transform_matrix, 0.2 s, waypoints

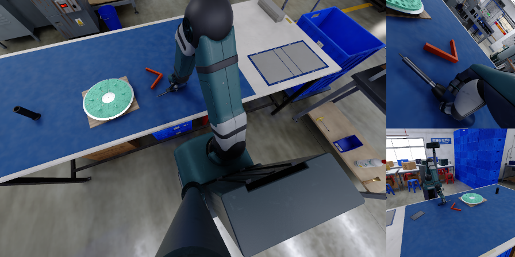R 550 88 26, 0 -4 -100, 98 20 -1, 24, tips 16 29 124, 20 68 124, 4 68 124. Base. Camera -6 155 710, 34 -12 -93, -33 -95 0
matrix: -0.203 0.979 0.000 0.550 0.978 0.203 -0.040 0.088 -0.039 -0.008 -0.999 0.026; gripper: 0.024; thumb: 0.016 0.029 0.124; index: 0.020 0.068 0.124; middle: 0.004 0.068 0.124
base: 0.000 0.000 0.000

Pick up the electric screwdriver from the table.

matrix: -0.220 0.975 0.009 0.551 0.974 0.220 -0.043 0.091 -0.044 -0.001 -0.999 0.056; gripper: 0.010; thumb: 0.018 0.054 0.114; index: 0.020 0.052 0.119; middle: 0.004 0.061 0.122
